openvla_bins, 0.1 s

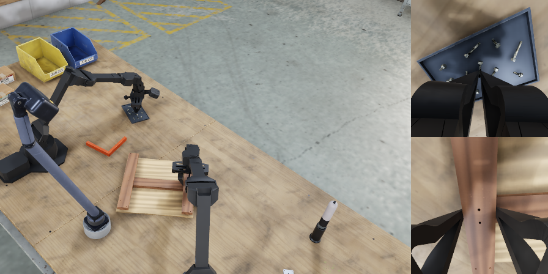R -71 198 1677, -10 72 69, -100 -8 -6, 43. L -353 -134 2015, -10 72 69, -5 -69 72, 2. Camera 1339, 10 -72 -69

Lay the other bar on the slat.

128 128 128 128 128 128 225 128 128 128 128 128 128 0
